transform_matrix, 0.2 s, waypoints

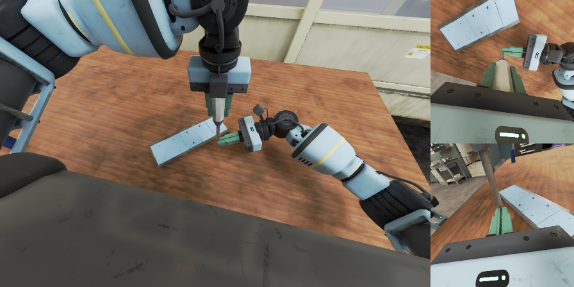R 456 55 837, -36 90 -24, 93 37 0, 2. L 452 66 983, 0 0 -100, 17 -99 0, 30. Base. Camera 197 15 1246, 51 12 -85, 22 -97 0
right matrix: -0.085 0.929 -0.359 0.456 0.227 0.369 0.901 0.055 0.970 -0.004 -0.242 0.837; gripper: 0.002
left matrix: 0.986 0.167 0.000 0.452 0.167 -0.986 -0.001 0.066 0.000 0.001 -1.000 0.983; gripper: 0.030
base: 0.000 0.000 0.000

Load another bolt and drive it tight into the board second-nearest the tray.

right matrix: -0.084 0.929 -0.360 0.456 0.225 0.369 0.902 0.055 0.971 -0.006 -0.240 0.838; gripper: 0.000
left matrix: 0.986 0.167 0.000 0.452 0.167 -0.986 -0.002 0.065 0.000 0.002 -1.000 0.984; gripper: 0.014
